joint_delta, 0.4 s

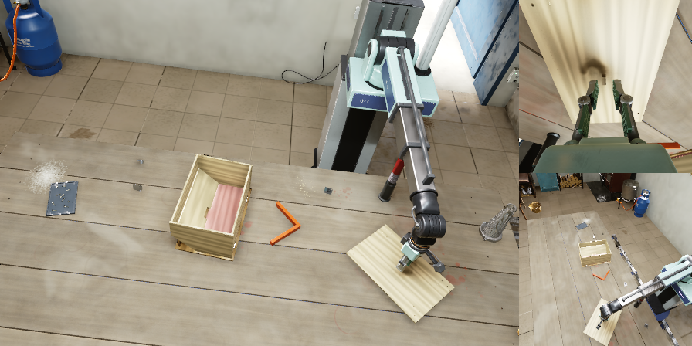R joints -5 82 141 142 0 -82 -37, 782 64 60, 0 -1 -100, 68 -74 0, 25. Torso joints 665. Base. Camera 1574 -457 1339, -66 0 -75, -9 99 8

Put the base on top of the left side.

R501492500500501509499500
